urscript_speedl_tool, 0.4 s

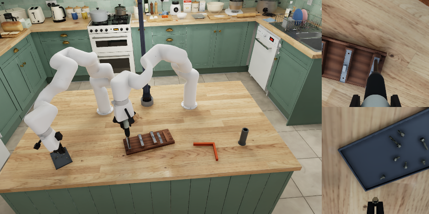R -600 929 861, 22 97 8, -20 -4 98, 2. L -220 797 927, 1 100 0, -84 1 -54, 34. Camera 1028, -2 60 80, 100 3 0

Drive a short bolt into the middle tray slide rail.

speedl(in_tool([-0.062, 0.006, -0.004, 0.02, -0.27, -1.10]), a=5) # right
rq_move(255) # right
speedl(in_tool([0.000, 0.000, 0.000, 0.00, 0.00, 0.00]), a=5) # left
rq_move(255) # left
